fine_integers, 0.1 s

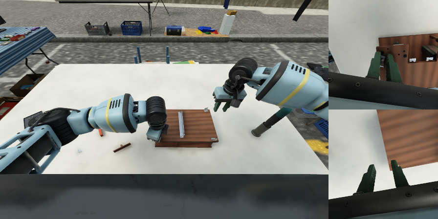R 507 -269 171, 1 -1 -100, 1 100 -1, 34. L 396 29 95, 0 0 -100, 95 -31 0, 13. Base. Camera 153 0 613, 62 0 -78, 0 -100 0
50665,-26935,17150,113,31330,-98,3350,39604,2880,9494,-25440,-18363,1,1303,0,0,0

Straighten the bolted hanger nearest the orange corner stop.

50667,-26933,17154,108,31336,-94,3350,39707,2884,9494,-26605,-16631,-6,1303,0,20,0
